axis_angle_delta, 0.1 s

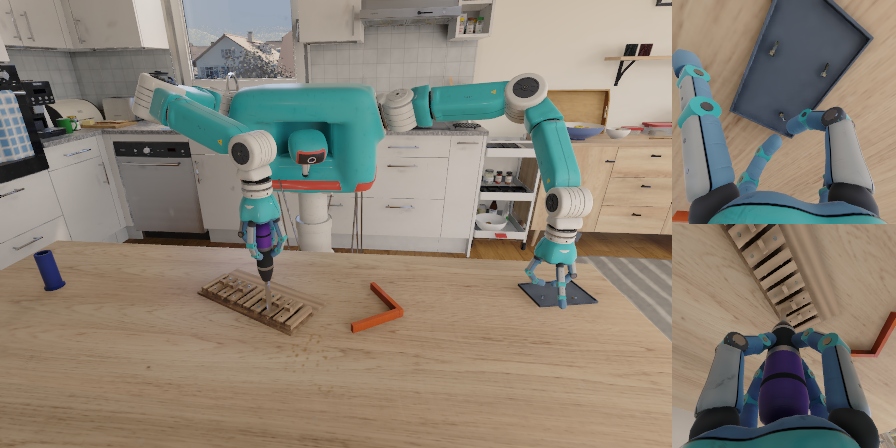R 481 -12 179, 1 0 -100, 18 98 0, 28, tips 0 -21 123, 20 0 122, 0 21 122, -20 0 122. L 337 637 40, 0 0 -100, 4 100 0, 13, tips 0 13 111, 95 0 110, 0 -13 111, -90 0 114. Base. Camera 1140 234 535, -91 -12 -40, -13 99 -2

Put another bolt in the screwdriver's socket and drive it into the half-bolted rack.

right position: 0.0 -0.1 -0.3; rotation: -0.54 0.83 0.11 0.1; gripper: 1.4; thumb: -0.1 2.3 -1.3; index: -2.6 -0.3 -1.5; middle: -0.4 -3.1 -2.0; ring: 3.1 -0.3 -2.0
left position: 0.2 -0.1 -1.1; rotation: 0.00 0.00 -1.00 14.5; gripper: 1.3; thumb: 0.0 0.0 0.0; index: 0.2 0.0 -0.2; middle: 0.0 0.0 0.0; ring: -0.4 0.0 -0.4
base: 0.0 0.0 0.0
